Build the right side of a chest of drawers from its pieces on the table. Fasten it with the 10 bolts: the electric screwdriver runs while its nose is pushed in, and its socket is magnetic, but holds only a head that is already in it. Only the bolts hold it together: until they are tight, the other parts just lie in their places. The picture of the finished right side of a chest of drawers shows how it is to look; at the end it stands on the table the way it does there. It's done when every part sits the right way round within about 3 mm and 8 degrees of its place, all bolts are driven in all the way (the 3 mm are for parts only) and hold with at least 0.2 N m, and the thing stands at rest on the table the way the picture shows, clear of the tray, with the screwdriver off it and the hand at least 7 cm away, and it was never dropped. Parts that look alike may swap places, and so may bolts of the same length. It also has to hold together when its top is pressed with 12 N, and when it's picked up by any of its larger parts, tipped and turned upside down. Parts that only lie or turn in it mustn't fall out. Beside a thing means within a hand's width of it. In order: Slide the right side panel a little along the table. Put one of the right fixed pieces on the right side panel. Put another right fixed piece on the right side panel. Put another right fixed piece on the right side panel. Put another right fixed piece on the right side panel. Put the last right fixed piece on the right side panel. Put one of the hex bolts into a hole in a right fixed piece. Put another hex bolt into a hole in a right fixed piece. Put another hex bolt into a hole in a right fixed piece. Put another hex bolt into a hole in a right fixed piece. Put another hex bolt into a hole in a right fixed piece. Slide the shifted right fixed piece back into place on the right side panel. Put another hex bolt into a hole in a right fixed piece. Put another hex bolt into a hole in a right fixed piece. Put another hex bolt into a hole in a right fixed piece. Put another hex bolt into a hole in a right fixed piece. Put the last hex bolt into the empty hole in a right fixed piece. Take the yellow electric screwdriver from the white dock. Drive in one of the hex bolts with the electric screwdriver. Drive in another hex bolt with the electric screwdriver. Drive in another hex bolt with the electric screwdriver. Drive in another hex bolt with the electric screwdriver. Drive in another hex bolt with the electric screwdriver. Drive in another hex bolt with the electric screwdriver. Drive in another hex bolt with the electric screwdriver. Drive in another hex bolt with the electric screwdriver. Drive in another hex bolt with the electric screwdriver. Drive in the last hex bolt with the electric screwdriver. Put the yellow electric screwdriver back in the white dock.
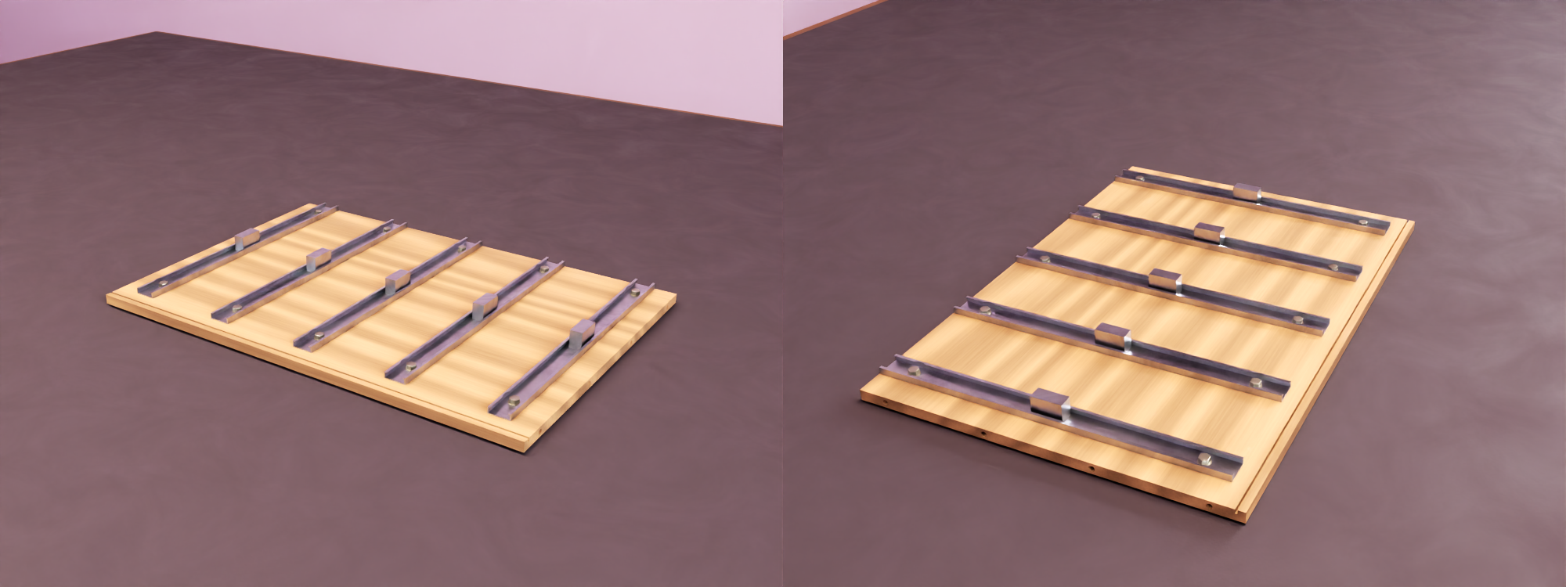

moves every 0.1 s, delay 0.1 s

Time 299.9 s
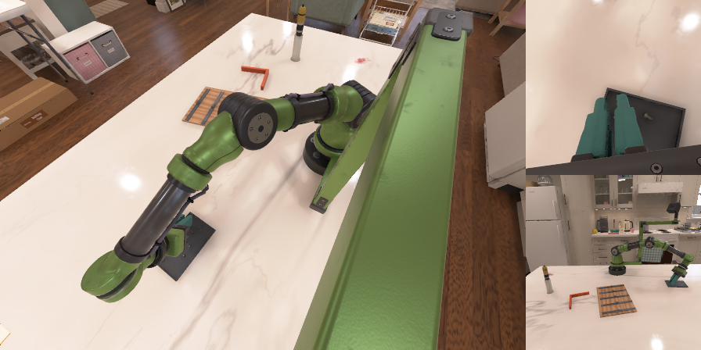C560 R449626287508579561599500487011e494553305

R500505501
R501505500e496505503
R500504500
hold
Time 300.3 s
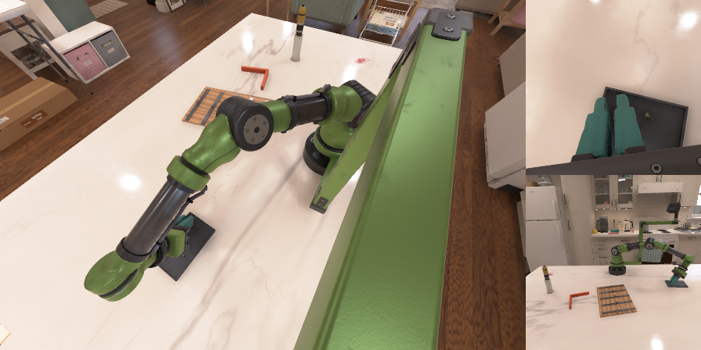C560 R449628287509579561599500485010e492556306

R500501499
R500501499500500500497
hold
hold
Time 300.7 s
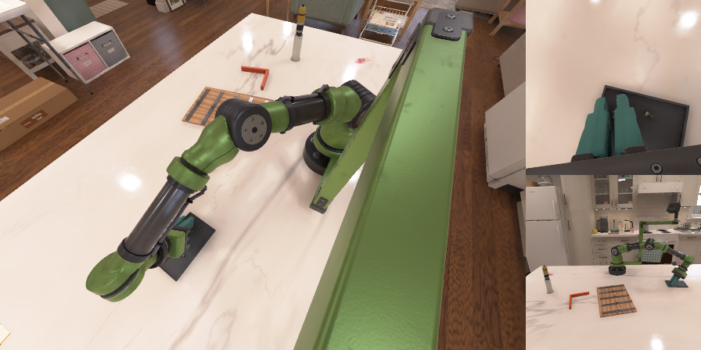C560 R449628287509579561599500485010e492556306

R500500500500500500497
hold
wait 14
R500499500
R500496500
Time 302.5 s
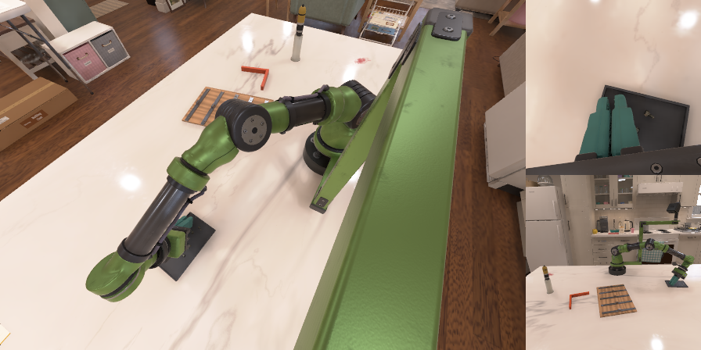C560 R449629287509579561599500485006e492556306

R501492502
R502487507
R503483514500501500500e499481516
R505482524
